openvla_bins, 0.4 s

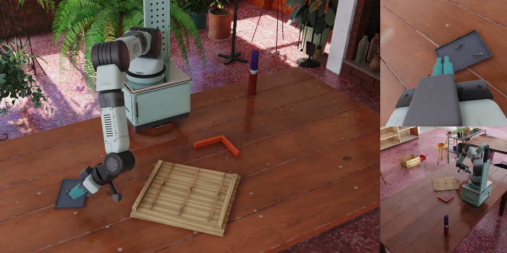R -379 220 1536, -73 49 47, 22 -48 85, 6. Camera 1068, 2 -84 -54

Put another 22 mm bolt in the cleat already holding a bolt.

195 123 113 90 148 91 1
